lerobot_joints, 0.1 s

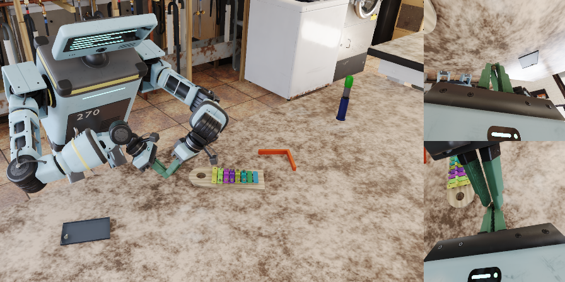R joints 97 23 -64 108 -127 73 25, 557 24 120, 43 51 -74, 77 -64 0, 4. L joints 110 14 -62 61 102 -102 70, 571 40 135, -36 -43 -83, 40 -87 27, 16. Torso joints 323. Base. Camera 1482 -535 915, -66 54 -53, 62 78 3
{"right_j1.pos": 97.4, "right_j2.pos": 22.9, "right_j3.pos": -63.7, "right_j4.pos": 107.9, "right_j5.pos": -126.6, "right_j6.pos": 72.5, "right_j7.pos": 25.3, "right_grip.pos": 3, "left_j1.pos": 110.5, "left_j2.pos": 13.8, "left_j3.pos": -62.3, "left_j4.pos": 61.1, "left_j5.pos": 101.8, "left_j6.pos": -102.0, "left_j7.pos": 70.1, "left_grip.pos": 15, "t1.pos": 322.8, "forward.pos": 0.0, "left.pos": 0.0, "turn_left.pos": 0.0}

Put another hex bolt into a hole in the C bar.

{"right_j1.pos": 97.4, "right_j2.pos": 22.9, "right_j3.pos": -63.7, "right_j4.pos": 107.9, "right_j5.pos": -126.6, "right_j6.pos": 72.5, "right_j7.pos": 25.3, "right_grip.pos": 0, "left_j1.pos": 110.5, "left_j2.pos": 13.8, "left_j3.pos": -62.3, "left_j4.pos": 61.0, "left_j5.pos": 101.8, "left_j6.pos": -102.0, "left_j7.pos": 70.0, "left_grip.pos": 0, "t1.pos": 322.8, "forward.pos": 0.0, "left.pos": 0.1, "turn_left.pos": 0.0}
